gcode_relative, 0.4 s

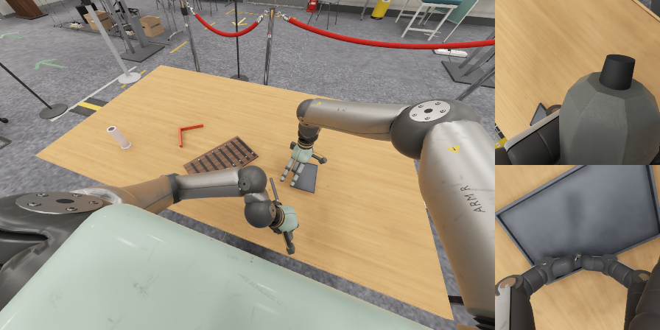R 593 -47 6, -9 -10 -99, -94 34 5, 6, tips 0 -13 129, 23 101 131, 0 11 130, -23 103 129. L 333 -69 45, 29 -49 -82, -40 71 -57, 0, tips 0 4 140, 23 33 49, 0 18 74, -23 33 49. Base. Head 20 55. Camera 123 26 636, 54 20 -82, 35 -94 0

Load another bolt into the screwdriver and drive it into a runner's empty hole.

T1 G91 G1 X-0.3 Y-0.4 Z-2.0 A0.0 B0.0 C0.0 S6.0
